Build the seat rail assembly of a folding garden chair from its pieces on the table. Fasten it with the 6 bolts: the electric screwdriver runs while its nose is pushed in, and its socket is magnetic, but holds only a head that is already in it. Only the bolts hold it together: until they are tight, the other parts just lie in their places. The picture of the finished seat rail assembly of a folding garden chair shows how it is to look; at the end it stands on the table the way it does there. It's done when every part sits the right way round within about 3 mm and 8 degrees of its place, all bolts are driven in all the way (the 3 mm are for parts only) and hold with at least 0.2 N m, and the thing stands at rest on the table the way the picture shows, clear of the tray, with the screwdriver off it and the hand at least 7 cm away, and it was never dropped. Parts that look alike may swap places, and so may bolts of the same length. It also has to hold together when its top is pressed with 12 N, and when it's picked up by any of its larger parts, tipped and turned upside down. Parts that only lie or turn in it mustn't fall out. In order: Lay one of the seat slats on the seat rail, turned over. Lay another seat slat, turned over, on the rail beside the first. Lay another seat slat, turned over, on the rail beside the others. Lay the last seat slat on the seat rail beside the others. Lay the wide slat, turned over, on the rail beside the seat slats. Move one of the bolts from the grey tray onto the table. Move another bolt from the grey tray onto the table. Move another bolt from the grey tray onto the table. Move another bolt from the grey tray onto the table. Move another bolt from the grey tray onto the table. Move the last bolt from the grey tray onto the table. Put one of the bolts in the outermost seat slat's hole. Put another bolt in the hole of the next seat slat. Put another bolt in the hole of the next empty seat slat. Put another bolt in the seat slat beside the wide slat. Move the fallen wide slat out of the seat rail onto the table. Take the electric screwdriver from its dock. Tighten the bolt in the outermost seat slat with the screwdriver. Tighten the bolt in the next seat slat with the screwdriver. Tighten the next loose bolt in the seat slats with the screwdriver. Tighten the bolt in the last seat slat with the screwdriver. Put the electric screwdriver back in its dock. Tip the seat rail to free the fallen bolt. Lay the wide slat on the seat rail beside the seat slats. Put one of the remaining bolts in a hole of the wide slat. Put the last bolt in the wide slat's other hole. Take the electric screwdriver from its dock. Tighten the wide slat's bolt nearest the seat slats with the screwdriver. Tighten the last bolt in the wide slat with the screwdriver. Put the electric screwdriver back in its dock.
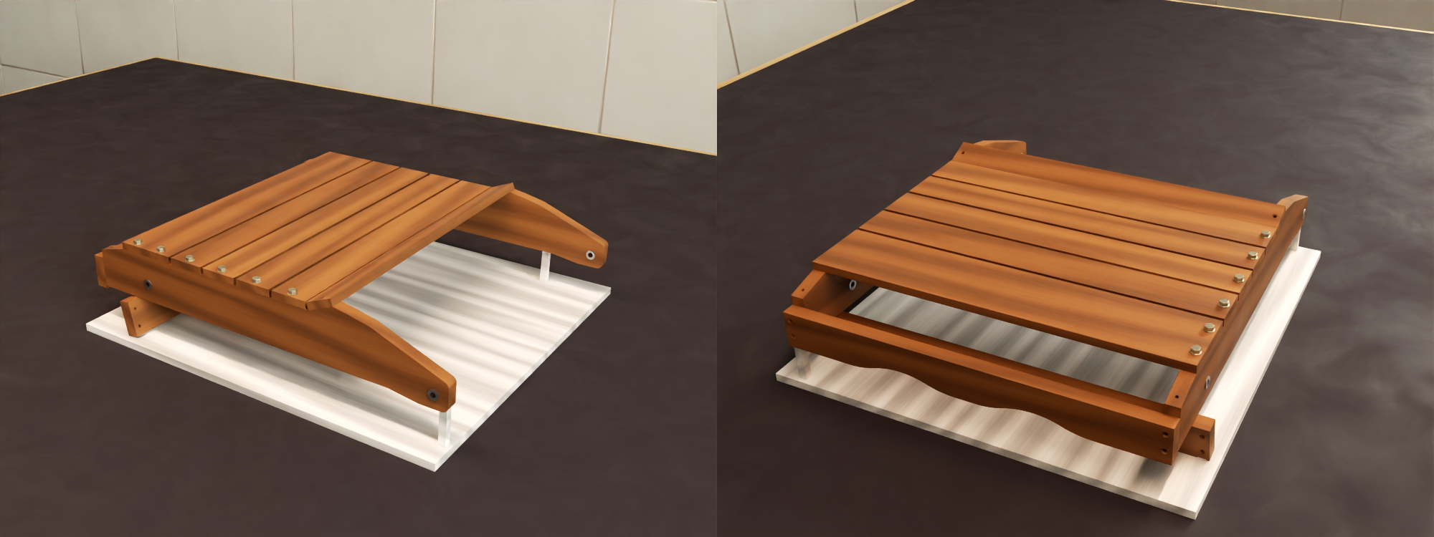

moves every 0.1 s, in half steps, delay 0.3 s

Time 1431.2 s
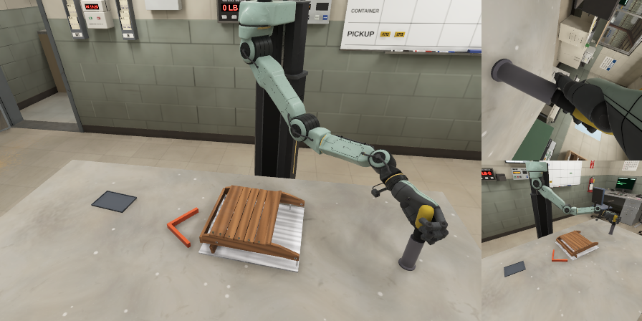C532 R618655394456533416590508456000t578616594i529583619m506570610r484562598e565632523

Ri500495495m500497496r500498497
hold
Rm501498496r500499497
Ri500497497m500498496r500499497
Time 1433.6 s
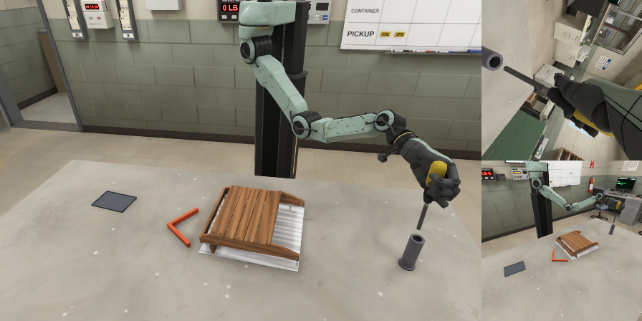C532 R615619395457533416590508457000t578614595i529566608m507560603r485554594e565628520

R398510506504502498500m500498496
R398510506507502498500i500498497
R397510504507502498500i500498497m500498496r500500496
R398510503507502498500i500498497r500500496
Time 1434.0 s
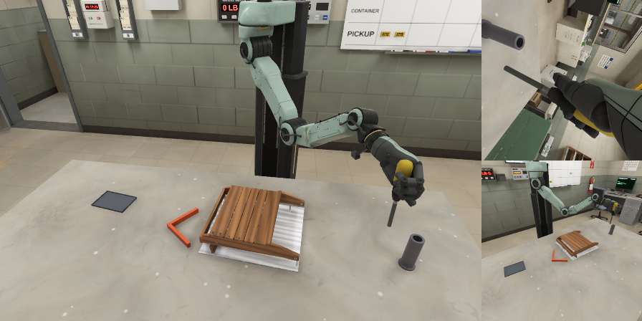C532 R593620395458536417590508458000t581614595i529564607m507558602r485553593e553636520

R399510504507502498500i500498497m500499496
R398508506507502498500i500498497m500499496r499500496
R398508506507502498500i500498497
R397506504507502498500m500499496r500500496
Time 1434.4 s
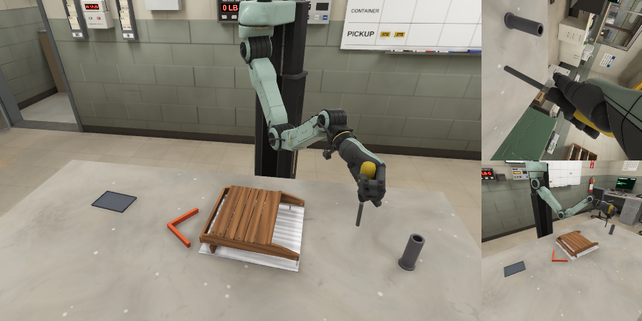C532 R571622397459540418591509458000t581614595i529562606m507556601r485551592e542642521

R396508502507502498500i500498496m500499495r500500496
R399510501507502498500
R401510503507500498500i500498496m500499495r500500496
R402508504507500498500r500500496
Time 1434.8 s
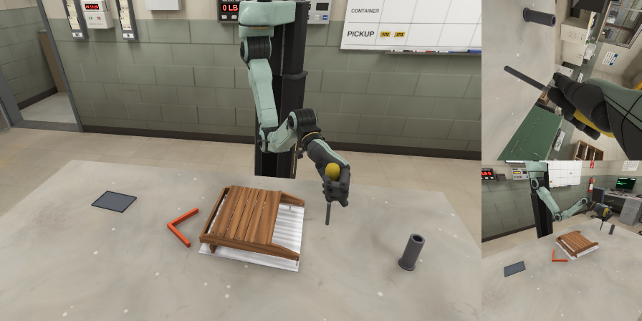C532 R548624398459544420591509459000t580614595i529561606m507555600r485550591e530645522

R401508505507502498500i500498496m500499495
R401508505507502498500r500500495
R401506503507500498500i500498496m500499495
R401506503507500498500
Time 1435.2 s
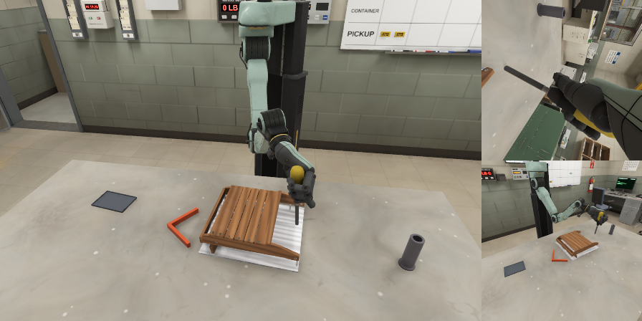C532 R529626398460547422591510459000t580614595i529560605m507554599r485549590e519646522

R399508504507500498500i500498496m500499495r499500495
R401508505507502498500
R402506504508502496500i500498496m500499495
R411506506507500498500r500500495
